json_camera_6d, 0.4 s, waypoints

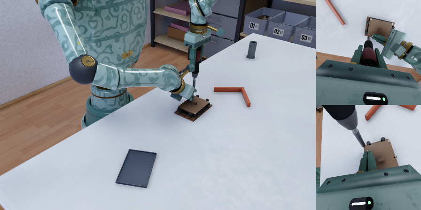R 131 -34 1213, 47 30 83, 75 37 -56, 2. L 148 -172 1157, -1 83 55, -66 41 -63, 34. Base. Camera 1446, 0 -83 -55
{"right": {"position": [0.131, -0.034, 1.213], "rotation": [0.472, -0.880, 0.048, 0.745, 0.369, -0.555], "gripper": 0.002}, "left": {"position": [0.148, -0.172, 1.157], "rotation": [0.749, 0.371, -0.549, -0.663, 0.411, -0.626], "gripper": 0.034}, "base": [0.000, 0.000, 0.000]}

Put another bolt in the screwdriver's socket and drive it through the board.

{"right": {"position": [0.131, -0.033, 1.214], "rotation": [0.474, -0.879, 0.050, 0.746, 0.371, -0.553], "gripper": 0.000}, "left": {"position": [0.149, -0.166, 1.162], "rotation": [0.749, 0.371, -0.549, -0.663, 0.412, -0.626], "gripper": 0.025}, "base": [0.000, 0.000, 0.000]}
